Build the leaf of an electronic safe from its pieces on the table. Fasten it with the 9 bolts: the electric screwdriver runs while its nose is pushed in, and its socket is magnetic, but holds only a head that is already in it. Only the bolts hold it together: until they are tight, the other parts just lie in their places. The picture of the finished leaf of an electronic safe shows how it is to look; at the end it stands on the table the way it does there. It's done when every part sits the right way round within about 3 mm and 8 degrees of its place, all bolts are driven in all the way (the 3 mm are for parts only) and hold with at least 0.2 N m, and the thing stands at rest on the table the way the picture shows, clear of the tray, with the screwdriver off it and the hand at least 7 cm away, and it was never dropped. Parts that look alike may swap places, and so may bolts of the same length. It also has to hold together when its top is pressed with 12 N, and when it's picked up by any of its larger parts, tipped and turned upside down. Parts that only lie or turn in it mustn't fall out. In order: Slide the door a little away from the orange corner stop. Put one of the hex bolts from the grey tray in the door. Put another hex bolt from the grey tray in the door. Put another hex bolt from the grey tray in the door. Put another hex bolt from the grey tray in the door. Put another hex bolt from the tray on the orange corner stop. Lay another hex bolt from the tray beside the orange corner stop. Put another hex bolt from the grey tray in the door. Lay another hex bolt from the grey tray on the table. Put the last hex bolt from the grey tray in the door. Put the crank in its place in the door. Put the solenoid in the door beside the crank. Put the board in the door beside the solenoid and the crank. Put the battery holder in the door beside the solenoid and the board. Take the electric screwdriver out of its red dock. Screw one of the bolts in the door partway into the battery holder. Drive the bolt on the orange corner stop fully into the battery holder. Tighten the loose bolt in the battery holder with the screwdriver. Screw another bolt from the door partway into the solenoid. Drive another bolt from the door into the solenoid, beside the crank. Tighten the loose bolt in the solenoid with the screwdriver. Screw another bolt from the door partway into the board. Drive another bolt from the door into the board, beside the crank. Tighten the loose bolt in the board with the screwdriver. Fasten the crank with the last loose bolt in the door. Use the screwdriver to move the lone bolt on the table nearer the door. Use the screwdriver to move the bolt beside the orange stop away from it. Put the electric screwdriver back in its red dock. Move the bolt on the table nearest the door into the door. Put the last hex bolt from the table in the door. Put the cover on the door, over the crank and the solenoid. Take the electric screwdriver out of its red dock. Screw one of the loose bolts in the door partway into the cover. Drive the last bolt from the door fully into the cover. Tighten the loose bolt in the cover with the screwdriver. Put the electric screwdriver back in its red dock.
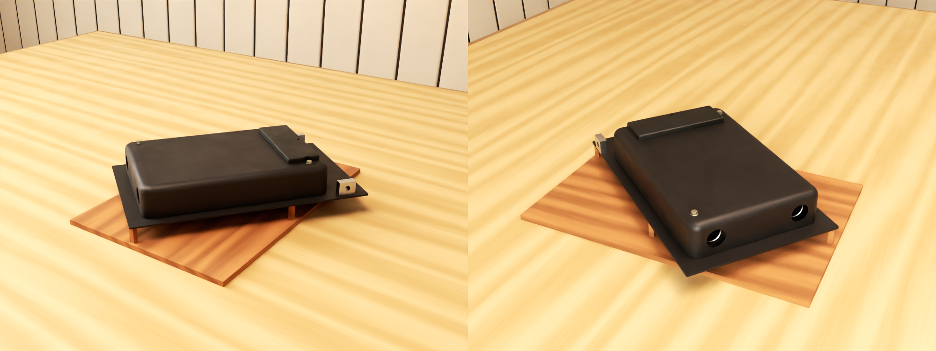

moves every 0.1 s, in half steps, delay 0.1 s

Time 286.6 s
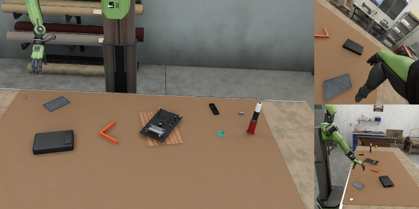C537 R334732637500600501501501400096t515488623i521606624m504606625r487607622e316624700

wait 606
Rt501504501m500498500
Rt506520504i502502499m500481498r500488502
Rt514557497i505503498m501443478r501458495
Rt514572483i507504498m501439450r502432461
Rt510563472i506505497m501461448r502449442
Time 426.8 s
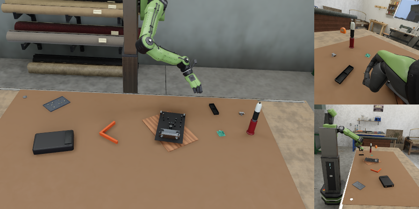C537 R578766640535593510536496407000t518539606i519552608m507545562r490543556e489688642

hold
hold
R502500501
R502500501
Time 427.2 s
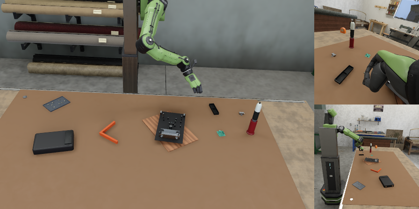C537 R578766640535593510536496407000t518539606i519552608m507545562r490543556e489687642

R500500500
hold
hold
hold
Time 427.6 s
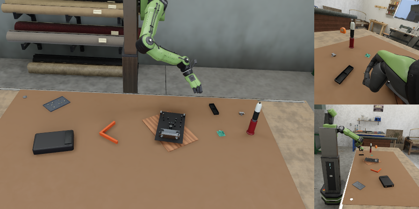C537 R578766640535593510536496407000t518539606i519552608m507545562r490543556e489687642

hold
hold
hold
hold
hold
hold
hold
hold
hold
hold
hold
Ri501494496
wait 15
R500494500
R500482500e500482500
R500470500e499470502
R501464503e498468503
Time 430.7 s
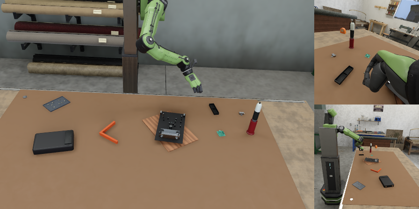C537 R578765640535593509536496407000t518539606i519552608m507545562r490543556e489685641

R499472502e499476502
hold
hold
hold
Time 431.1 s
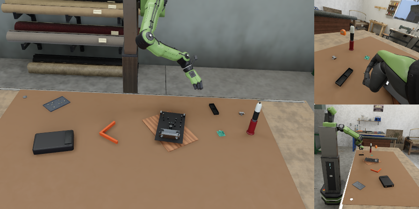C537 R578759640535593510536496407000t518539606i519552608m507545562r490543556e489681642

hold
hold
hold
R497502498499498502500
R485514483496488507500
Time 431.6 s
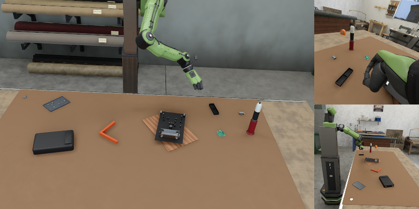C537 R578759640535593509536496407000t518539606i519552608m507545562r490543556e489680642

R472526470493480514500
R459532464491474518500
R455532463491472521500t500505498
R453530462491472521500
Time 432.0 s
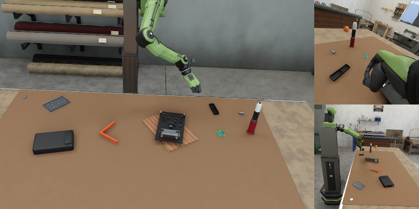C537 R571765634524597509550496414000t518539606i519552608m507545562r490543556e489674639

R451528461491472521500
R450524460493470522500
R447522461493470522500
R446520462493470522500
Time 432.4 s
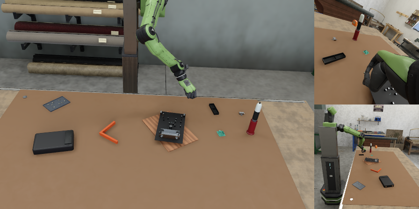C537 R562770627510599507565499424000t517539606i519552608m507545562r490543556e490669637

R445520464494470520500
R447514463496470521500
R450512460495470518500
R452516457496472514500
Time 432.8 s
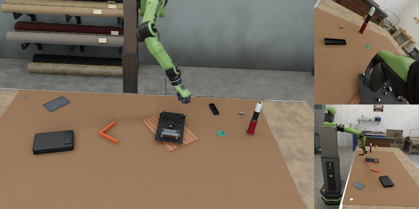C537 R550774619494600503580507440000t517539606i519552608m507545562r490543556e492664635

R456524462494474506500
R471536479493484496500
R485544497495492490500
R496546509498496489500
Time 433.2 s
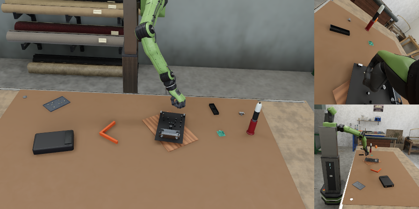C537 R541779611489599498589509455000t517539606i519552608m507545562r490543556e486668637

R501536513498498492500
R503522509
hold
R502500501500500500500
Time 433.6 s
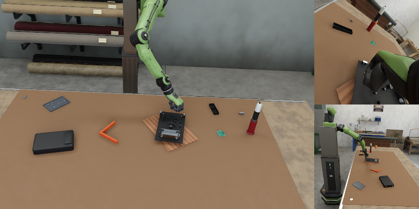C537 R541787613495600496590503456000t517540606i519552608m507545562r490543556e480680644

R500500500
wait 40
Rt501505497
hold
hold
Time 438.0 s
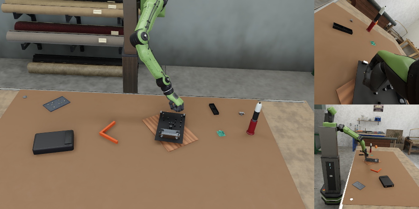C537 R541787613495600496590503456000t518539606i519552608m507545562r490543556e480680644

hold
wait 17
R502502501500496500500
R504508505498484496500
R505514510496472495500
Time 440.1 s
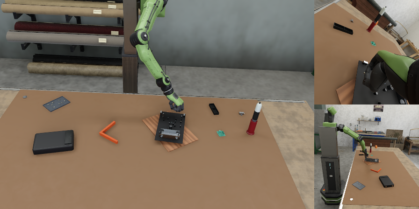C537 R541787614496600496591502458000t518539606i519552608m507545562r490543556e480681644

R506516513493466493500
R504516512493468493500
R505516510494474491500
R503516509495482492500
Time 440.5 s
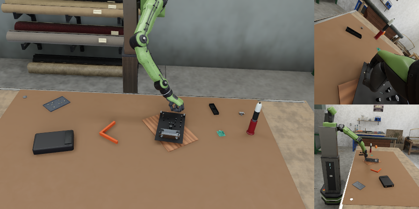C537 R542790616502600491598496479000t518539606i519552608m507545562r490543556e479686647

R501516506496492495500
R501512503497498498500
R502510501
R502506501498500499500
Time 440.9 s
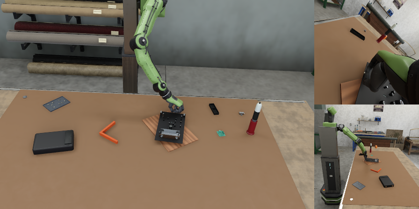C537 R543794617506599488599492485000t518539606i519552608m507545562r490543556e479691650

hold
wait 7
R499502502
hold
hold
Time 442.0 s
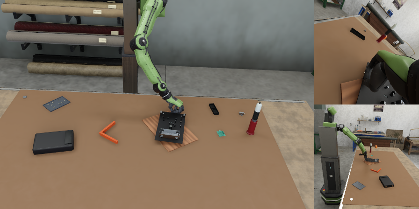C537 R543794617506599488599492485000t518539606i519552608m507545562r490543556e479692651

R500502500
hold
hold
hold
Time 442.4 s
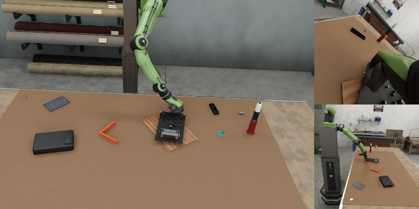C537 R543795617506599488599492485000t518539606i519552608m507545562r490543556e479692651

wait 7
R499502502
hold
hold
R500502500500500500500
hold
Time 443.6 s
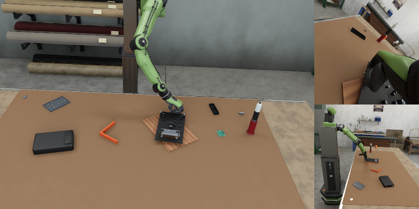C537 R543795617506599488599492485000t518539606i519552607m507545562r490543556e479693651

Ri501494497
hold
R500502500
R500502500500500500500
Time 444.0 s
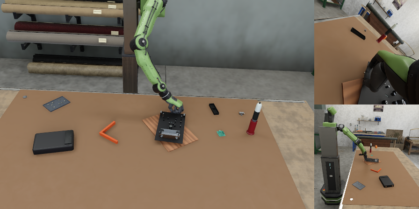C537 R543795617506599488599492485000t518539606i519552607m507545562r490543556e479693651

hold
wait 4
R499500502
R498500499
R498500496
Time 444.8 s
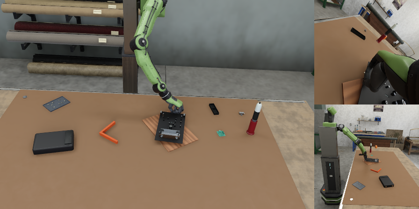C537 R543795617506599488599492485000t518539606i519552608m507545562r490543556e479693651

R499500494
R499500494
R501500496
R501502496
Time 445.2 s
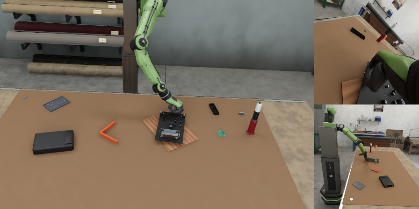C537 R542795617507599488599492485000t518539606i519552608m507545562r490543556e479693651

R501502496
R499502497500500500500t500505498i501495497
Rt500503499i501497498m500500502r500500501
Rm500499503r500500502
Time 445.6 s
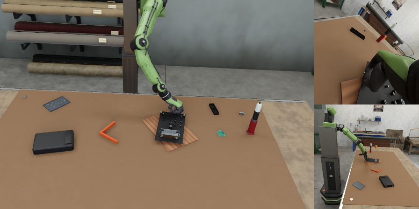C537 R543795616507599488598491485000t518539606i519552608m507545562r490543556e479693651

Rm500499503r500499502
Rt499504499i500496498
Rt499504498i500495497
Rt500505498i501495497m500501499r500501499
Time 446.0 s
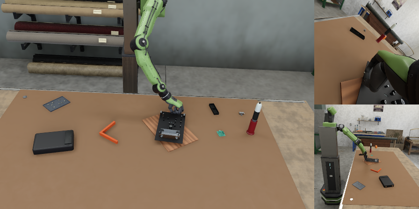C537 R543795616507599488598491485000t518539606i519552608m507544566r490542558e480693651

Rt500504499i501496498
Rt500501500i500499500m500499500r500499500
Rt500499500i499501500m500499501r500499501
Rt500498500i499502500
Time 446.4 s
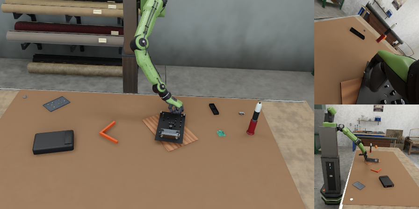C537 R543795616507599488598491485000t518539606i519552608m507544565r490542558e480693651

Rt500498500i500502500
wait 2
Rt500498501
hold
Rt500498501
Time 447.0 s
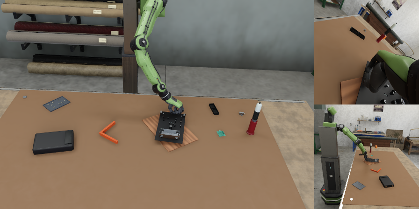C537 R542795616507599488598491485000t518538605i519553607m507544566r490542558e479693651

Rt500493501i499508500m500500501r500500501
Rt499492502i498509501m500500502r500499504
Rt500492502i499506501m500500506r500499505
Rt500494502i500501500m500500506r500499505
Rt499495502i500499500m500500505r500500504
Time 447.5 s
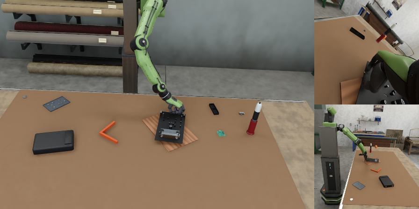C537 R543795616507599488598491485005t518532606i518562608m507544568r490541562e480693651

Rt499496501
Rt499496502i500499500m500500502r500500501
hold
Rt500498502
hold
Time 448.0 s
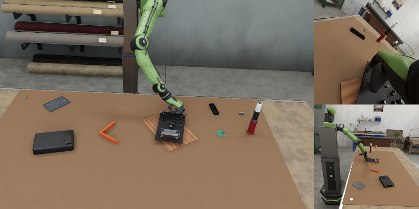C537 R543795616507599488598491485006t517530606i518560608m507543574r490540566e480693651

hold
R498502499t500498501
R499496497
R499488497502498501500t500499501
R499478494503498502500t500501500
R497470491504498505500t500504499
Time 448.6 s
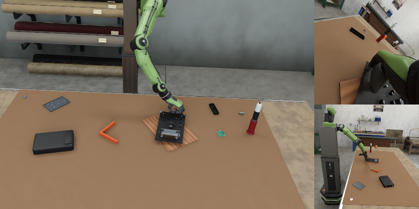C537 R542793616506599489599492486008t517529607i518560608m507543574r490540566e479690649

R494464487506498506500
R495462485506496506500t500503500
R497474491
R499490497502498501500
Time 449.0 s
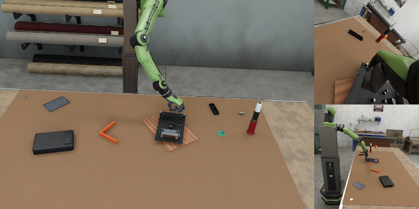C537 R541787613503600492599496487004t517533606i518560608m507543574r490540566e480683645

hold
R500498500500500500500
hold
hold
